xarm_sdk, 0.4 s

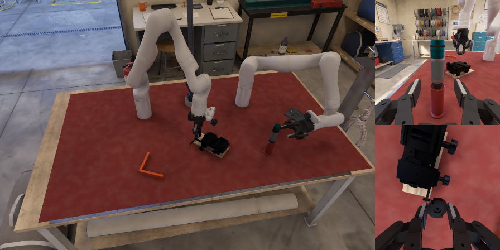R 391 -47 133, 1 -1 -100, 86 -50 1, 35. L 482 410 144, 17 -98 0, -98 -17 0, 58. Camera 1264 -256 1093, -69 12 -71, 17 98 0
right.set_servo_cartesian([390.8, -46.9, 132.8, 179.2, -0.1, 59.7])
right.set_gripper_position(346)
left.set_servo_cartesian([481.8, 410.2, 143.9, 81.8, -89.9, 18.2])
left.set_gripper_position(582)

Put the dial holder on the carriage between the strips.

right.set_servo_cartesian([378.1, 17.7, 122.3, 179.5, -0.2, 72.9])
right.set_gripper_position(254)
left.set_servo_cartesian([481.7, 410.4, 143.9, 66.4, -89.9, 33.6])
